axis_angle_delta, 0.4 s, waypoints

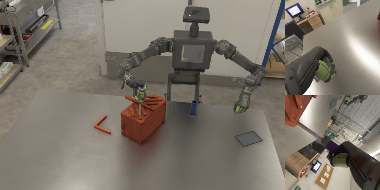R 737 -331 1132, 96 15 -25, -20 96 -18, 0, tips 35 62 103, 20 35 71, 5 35 70, -9 31 65, -21 38 55. L 503 261 902, -5 -29 -96, -99 17 0, 0, tips 18 -36 106, 19 -58 108, 7 -44 74, -10 -41 66, -21 -39 60. Base. Camera 1958 -255 2090, -80 -4 -60, -7 100 1

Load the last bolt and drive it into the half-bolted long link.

right position: 0.0 0.1 0.2; rotation: 0.00 0.60 0.80 0.4; gripper: 0.1; thumb: -0.1 0.1 -0.1; index: 0.2 1.1 -1.5; middle: -0.1 0.9 -1.2; ring: -0.1 1.1 -1.3; little: 0.1 0.0 0.0
left position: 0.0 0.0 0.1; gripper: 0.0; thumb: 0.0 0.0 0.0; index: 0.0 0.0 0.0; middle: 0.0 0.1 0.0; ring: 0.0 0.0 0.0; little: -0.1 0.0 -0.1
base: -0.1 0.0 0.0
